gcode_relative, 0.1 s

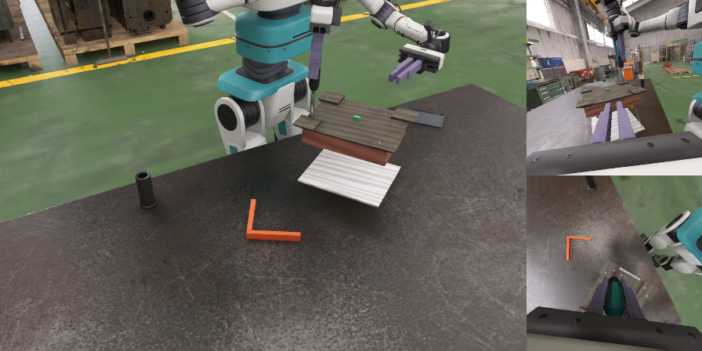R 388 -254 328, -5 -4 -100, -58 81 0, 27. L 448 70 222, -1 -99 -14, -100 1 0, 13. Base. Camera 1045 -1125 802, -56 58 -59, 72 69 0

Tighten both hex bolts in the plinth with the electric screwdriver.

T1 G91 G1 X-1.3 Y-1.7 Z0.0 A0.0 B0.3 C0.0 S0.0
